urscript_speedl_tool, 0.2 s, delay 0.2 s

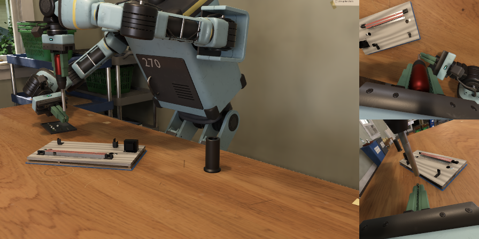R -394 335 1263, 65 42 -63, -71 5 -70, 2. L -386 175 1245, 1 100 0, -77 0 63, 33. Base. Camera 409, 0 26 97, 100 0 0

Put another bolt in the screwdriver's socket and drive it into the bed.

speedl(in_tool([0.000, 0.000, 0.000, 0.00, 0.00, 0.00]), a=5) # right
rq_move(248) # right
speedl(in_tool([0.000, 0.000, 0.000, 0.00, 0.00, 0.00]), a=5) # left
rq_move(203) # left
set_base([0.000, 0.000, 0.00])
